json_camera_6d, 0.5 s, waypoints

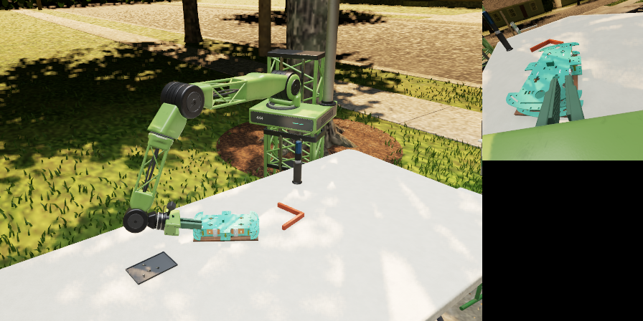R -143 239 1480, 96 13 24, 17 37 -91, 11. Base. Camera 1641, -2 -91 -41
{"arm": {"position": [-0.143, 0.239, 1.480], "rotation": [0.203, -0.919, -0.337, 0.175, 0.373, -0.911], "gripper": 0.011}, "base": [0.000, 0.000, 0.000]}

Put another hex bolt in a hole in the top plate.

{"arm": {"position": [-0.184, 0.244, 1.435], "rotation": [0.455, -0.805, -0.381, 0.040, 0.446, -0.894], "gripper": 0.020}, "base": [0.000, 0.000, 0.000]}
